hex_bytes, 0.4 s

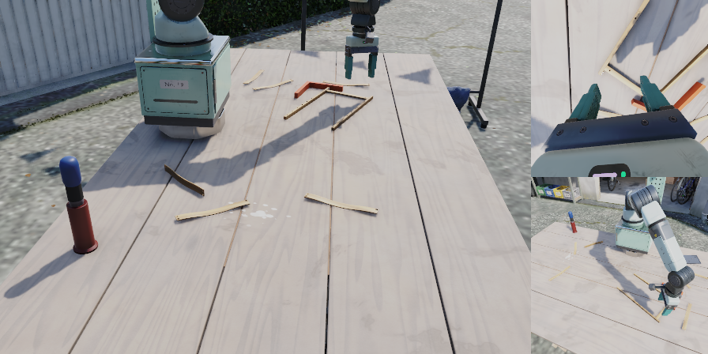R 308 549 1687, 0 100 -9, -97 -2 -26, 70. Camera 634, 0 48 88, 100 0 0

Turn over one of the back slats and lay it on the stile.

5146BC75F8217DF2D440B
